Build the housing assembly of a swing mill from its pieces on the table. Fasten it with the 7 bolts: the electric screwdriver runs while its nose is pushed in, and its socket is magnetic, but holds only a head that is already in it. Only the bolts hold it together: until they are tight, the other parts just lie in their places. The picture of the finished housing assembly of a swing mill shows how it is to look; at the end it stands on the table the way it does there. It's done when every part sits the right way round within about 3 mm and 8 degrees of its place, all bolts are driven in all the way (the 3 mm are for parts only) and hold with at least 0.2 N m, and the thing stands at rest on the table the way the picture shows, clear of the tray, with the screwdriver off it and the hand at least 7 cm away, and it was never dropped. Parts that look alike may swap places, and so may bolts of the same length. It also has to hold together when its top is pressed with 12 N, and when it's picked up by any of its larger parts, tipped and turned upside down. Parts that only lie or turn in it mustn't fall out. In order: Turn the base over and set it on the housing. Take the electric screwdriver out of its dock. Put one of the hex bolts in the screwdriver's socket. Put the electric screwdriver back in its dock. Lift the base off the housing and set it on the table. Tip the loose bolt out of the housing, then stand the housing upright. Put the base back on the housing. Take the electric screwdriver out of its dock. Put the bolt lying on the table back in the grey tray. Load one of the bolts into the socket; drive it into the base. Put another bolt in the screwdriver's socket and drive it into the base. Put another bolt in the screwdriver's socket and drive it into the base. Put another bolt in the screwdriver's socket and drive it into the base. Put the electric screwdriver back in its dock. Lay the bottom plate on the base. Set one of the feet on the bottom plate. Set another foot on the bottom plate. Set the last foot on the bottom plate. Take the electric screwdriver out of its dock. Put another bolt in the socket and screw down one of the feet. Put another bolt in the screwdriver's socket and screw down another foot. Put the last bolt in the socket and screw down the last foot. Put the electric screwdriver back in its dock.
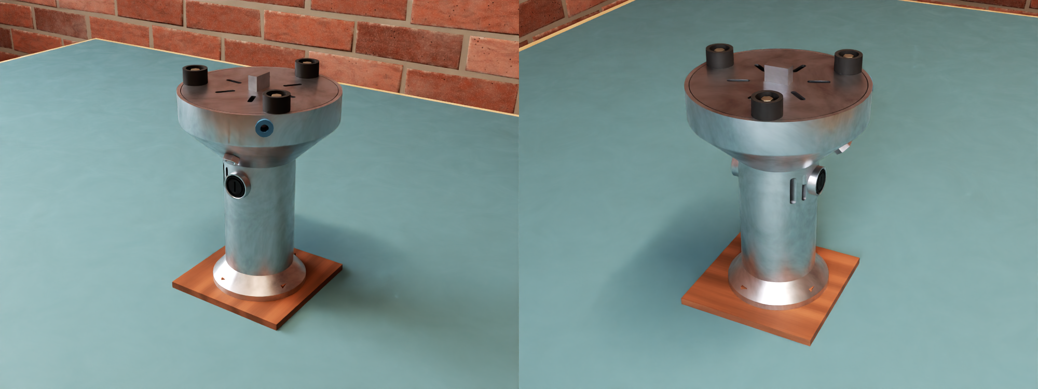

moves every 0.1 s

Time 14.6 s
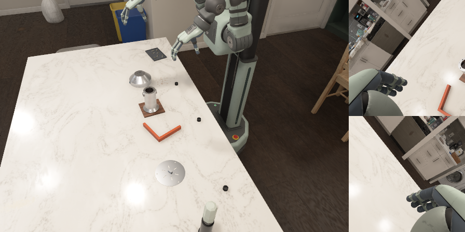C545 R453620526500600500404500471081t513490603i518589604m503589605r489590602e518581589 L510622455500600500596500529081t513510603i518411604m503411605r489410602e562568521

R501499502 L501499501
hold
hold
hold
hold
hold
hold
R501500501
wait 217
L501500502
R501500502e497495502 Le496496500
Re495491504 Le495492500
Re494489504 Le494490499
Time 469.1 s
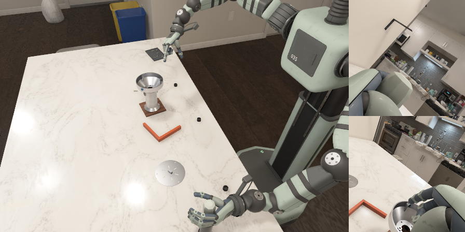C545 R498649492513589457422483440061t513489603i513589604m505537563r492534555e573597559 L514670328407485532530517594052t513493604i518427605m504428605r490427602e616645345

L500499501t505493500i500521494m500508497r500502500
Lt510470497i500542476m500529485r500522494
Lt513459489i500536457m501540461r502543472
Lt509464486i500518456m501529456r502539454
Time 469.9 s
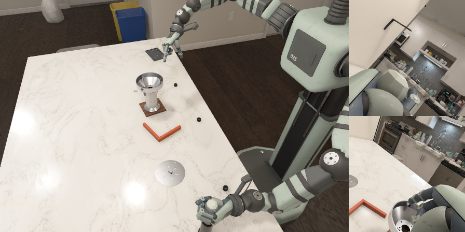C545 R498649492513589457422483440061t513489603i513589604m505537563r492534555e573597559 L513670328407485533530517594000t528453590i517467568m505467567r492470564e615645345

Lt500491493i500497484m500499485r500497482
L502498501t501492494i500496483m500499484r500496481
L500494502i500496482m500498483r500495481e502498497
L499487502t501491495i500495481m500497483r499494480
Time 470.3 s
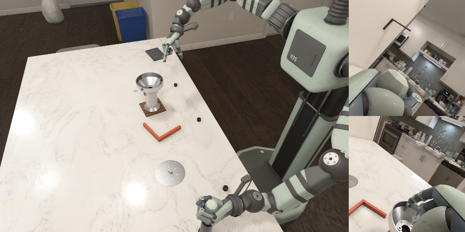C545 R498649492513589457422483440061t513489603i513589604m505537563r492534555e573597559 L513669329407484533530518594000t529451587i517467567m505468566r492471562e615645345

L499477501t500491495m500496482r499493480
L499470500t500490495i500493479m500495481r499492479
L500468500r500493480
L500467501t500489494i500493479m500495480
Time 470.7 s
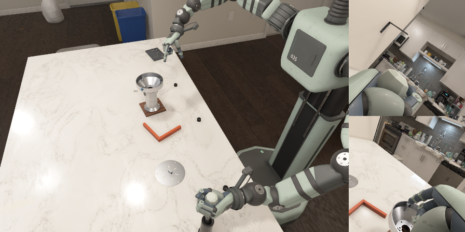C545 R498649492513589457422483440061t513489603i513589604m505537563r492534555e573597559 L512660329407484532530517594000t529451587i517468566m505468565r492472562e618637339

L501466501t500488494i499494480r500493480
L502468501i499495479m500495479
L502470500t500487493r499494479
L502474500i500495478
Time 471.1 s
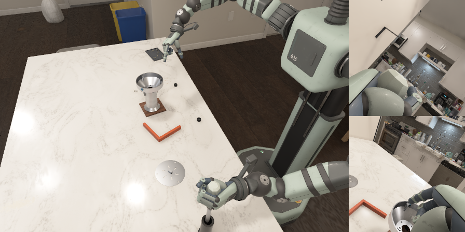C545 R498649492513589457422483440061t513489603i513589604m505537563r492534555e573597559 L512644329407484532530517594000t529451589i516468566m504469565r492472562e621628333

L501479500i500495479m500495479
L501485499i500495478m500495478r500493478
L501492499r500493477
Li500495477m500495477
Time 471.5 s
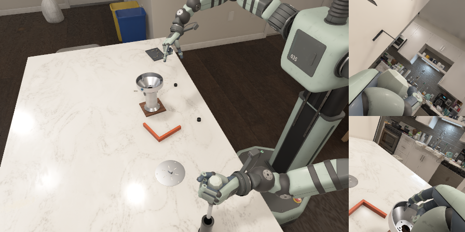C545 R498649492513589457422483440061t513489603i513589604m505537563r492534555e573597559 L512638329407485532530517594000t529451589i517469566m504469564r492473561e623625331

Lt499487492
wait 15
Lt499488492i499494477
hold
hold
Lt499488493
hold
hold
Lt499489494
hold
Li500494477
hold
Lt500489494
hold
hold
hold
hold
hold
hold
Lm501494477
hold
L501497501
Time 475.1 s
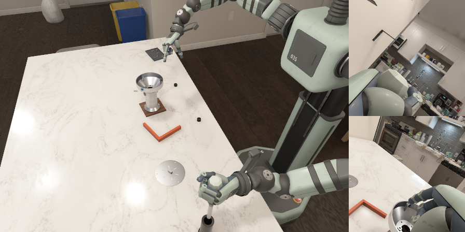C545 R498649492513589457422483440061t513489603i513589604m505537563r492534555e573597559 L512638329407484532530517594000t529452589i517469565m505470564r492473561e623625331

L502494501
L502492500499500499500e503500499
L502493500
L502495500500500499500
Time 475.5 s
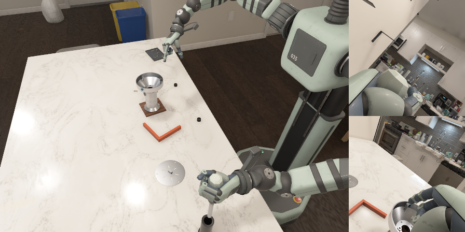C545 R498649492513589457422483440061t513489603i513589604m505537563r492534555e573597559 L512636329407485533530517594000t529452589i517469565m505470564r492473561e624624331

Lm500494477
hold
hold
hold
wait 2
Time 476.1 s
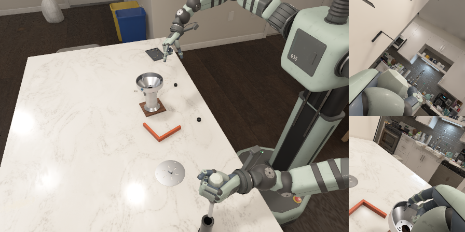C545 R498649492513589457422483440061t513489603i513589604m505537563r492534555e573597559 L512636329407485532530517594000t529452589i517469565m505470564r492473561e625624331

B501496500
B502489500
B504480500
B506473500
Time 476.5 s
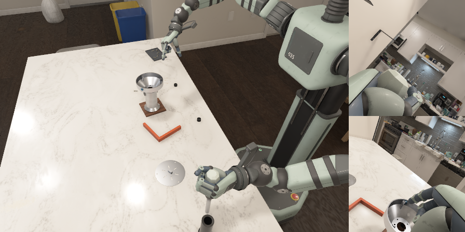C545 R495648497513589457422483440061t513489603i513589604m505537563r492534555e570597563 L510636333407485532530517594000t529452589i517469565m505470564r492473561e622624335

B508466500
B509459501
B510453501
B511448500
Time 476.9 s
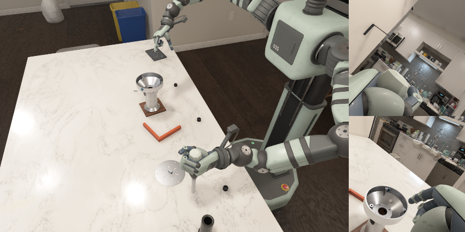C545 R485649514513589457422483440061t513489603i513589604m505537563r492534555e561597579 L499636350407485532530517594000t529452589i517469565m505470564r492473561e613624351

Li501494477 B512444500
B513440501
Lm500494477 B513438501
B514436500
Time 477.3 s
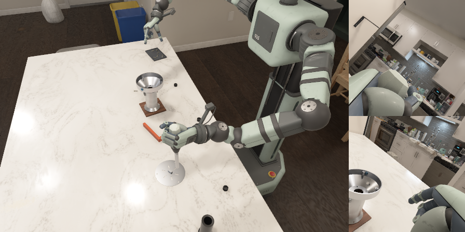C545 R472649534513589457422483440061t513489603i513589604m505537563r492534555e547597602 L487636371406485532530517594000t530451589i517469566m505471564r492474560e600624374

Li500494477r500492478 B514435500
B514436501
Lm500494477 B513438501
Li499494477 B513440500
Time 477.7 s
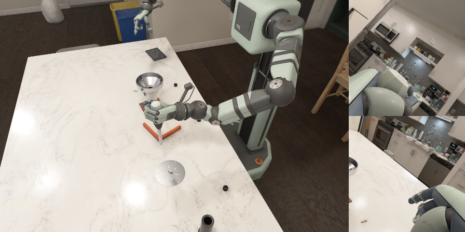C545 R455649563514589457422483440061t513489603i513589604m505537563r492534555e532597627 L470636400406485532529517594000t530451589i517469566m504471563r492474560e585624399

Lt498489494 B512443500
B511448500
B510452500
B509458501
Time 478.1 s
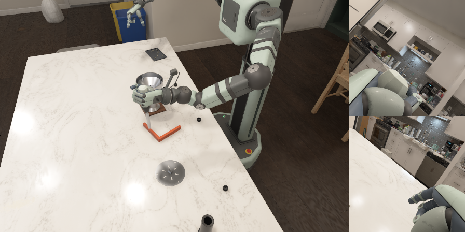C545 R444649581514589457422483440061t513489603i513589604m505537563r492534555e519597648 L460635418406485532529517594000t529451589i517469566m504471563r492474560e572624420

B508464501
B507471500
B505479500
B503487500
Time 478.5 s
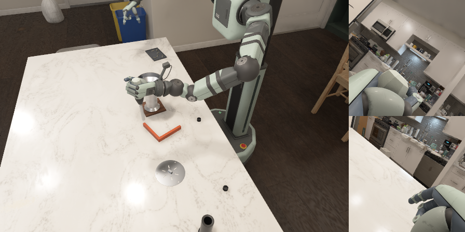C545 R437649593514589457422483440061t513489603i513589604m505537563r492534555e512597659 L453636429406485532529517594000t529451589i517469566m504471563r492474560e565624431

B501494500
hold
hold
hold
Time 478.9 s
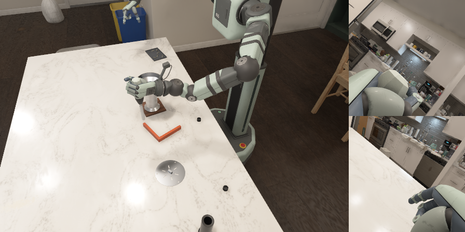C545 R437649593514589457422483440061t513489603i513589604m505537563r492534555e511597661 L453636430406485532529517594000t529451589i517469566m504471563r492474560e565624433

hold
Lm501494477
hold
hold
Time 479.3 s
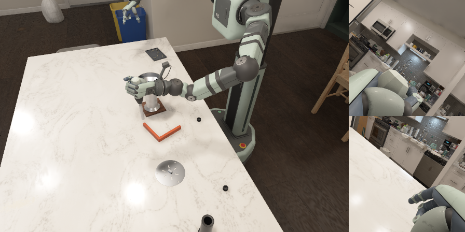C545 R437649593514589457422483440061t513489603i513589604m505537563r492534555e511597661 L452636430406485532529517594000t529451589i517469566m505471563r492474560e565624433

Lt499489494
hold
hold
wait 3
R502501497t500503501i500491500
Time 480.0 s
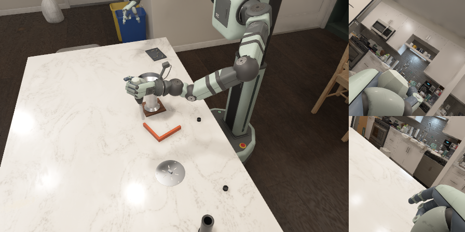C545 R437649593514589457422483440061t513489603i513589604m505537563r492534555e511597661 L452636430406485532529517594000t529452589i517469566m505471563r492474560e565624433

R503505491501498501500t500507502i500488496
R503511484503496502500t500509500i500486491
R502516477504494504500t500511495i500489488
R502521469504492504500t500511489i501490491
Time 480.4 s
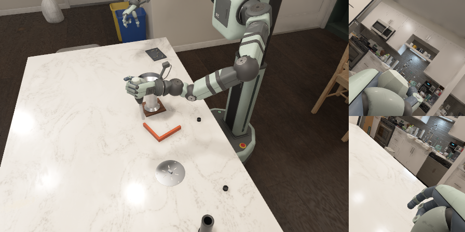C545 R437653588513591460425483436046t513497605i513574598m505537563r492534555e507596657 L452636430406485532529517594000t529452589i517469566m505471563r492474560e565624433

R502523463505491505500t500510487i501491495 Lm500494477
R502524461505491505500t500510490i501490499
R503524461505491505500t500510495i501490500
R504525460506491506500t501511498i501489500
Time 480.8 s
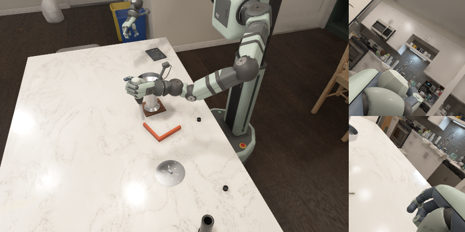C545 R438664572512594469436483425027t513510592i514562592m505537563r492534555e496594646 L452636430406485532529517594000t529452589i517469566m504471563r492474560e565624433

R505526461506491506500t501510499i500495500
R505527461505491505500t501510500i500495500
R504527460505491505500e479513462 Lt500488494
R503527460505491506500t501506500
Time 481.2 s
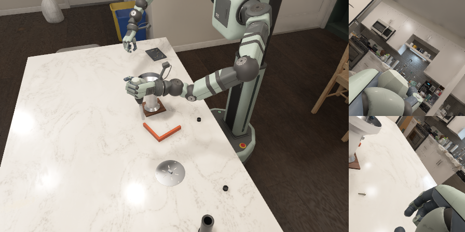C545 R439676554508597479449486415011t514522591i515554592m505537563r492534555e487598630 L452636430406485532529517594000t529452589i517469566m504471563r492474560e565624433

R504527462506491506500t500499499i501495498m500500499
R504527463506491505500t500506496i502488494m500500497r500500498 Lt499488493
R503527462505491505500t502513492i504483490
R503527462505491506500t502517492i503485491m500500497r500500498
